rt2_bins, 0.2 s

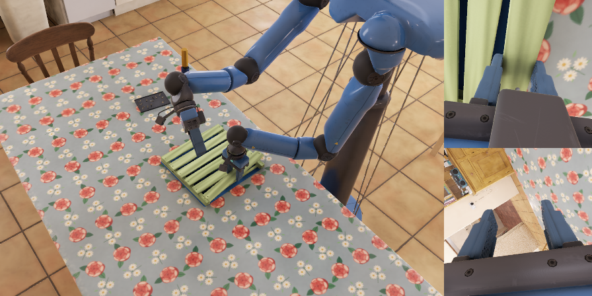R 609 224 407, -14 83 -55, -9 -56 -82, 58. L 442 86 79, -2 -5 -100, -50 86 -3, 39. Base. Camera 818 1112 1414, -20 -64 -74, -96 27 2

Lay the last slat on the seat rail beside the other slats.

0 128 128 128 128 128 128 97 128 121 122 137 126 112 187 128 128 128
